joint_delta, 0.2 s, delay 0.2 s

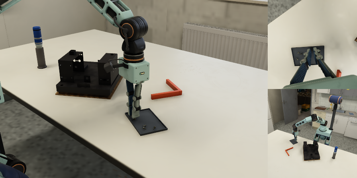R joints 9 58 -52 94 53 57 114, 411 -370 40, 0 0 -100, 25 97 0, 12. Torso joints 306. Base. Camera -203 -953 514, 66 62 -42, 69 -73 0

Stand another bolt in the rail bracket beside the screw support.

R510523514478510494506500 B500500500
